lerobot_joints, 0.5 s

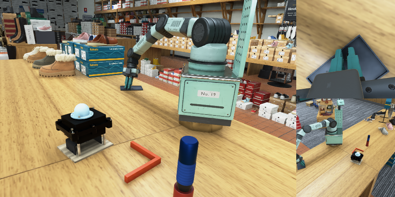R joints 58 81 26 54 -8 63 -125, 449 -393 20, 7 42 -91, 99 -16 0, 12. Camera 81 870 389, 17 -93 -32, -98 -19 4
{"j1.pos": 57.7, "j2.pos": 81.3, "j3.pos": 26.2, "j4.pos": 54.0, "j5.pos": -7.8, "j6.pos": 63.0, "j7.pos": -125.4, "grip.pos": 13}

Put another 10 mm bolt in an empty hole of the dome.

{"j1.pos": 57.6, "j2.pos": 81.5, "j3.pos": 26.2, "j4.pos": 53.8, "j5.pos": -7.9, "j6.pos": 63.0, "j7.pos": -125.5, "grip.pos": 6}
